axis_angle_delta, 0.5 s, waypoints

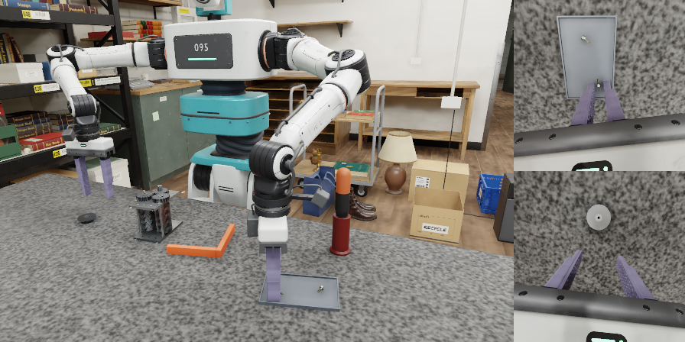R 389 -242 57, 0 0 -100, 20 -98 0, 70. L 536 401 15, 0 0 -100, 90 43 -1, 18. Base. Camera 1063 647 451, -84 -44 -32, -45 89 -3

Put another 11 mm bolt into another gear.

right position: 0.0 0.0 0.0
left position: 0.0 0.0 -0.2; gripper: 0.0
base: 0.0 0.0 0.0
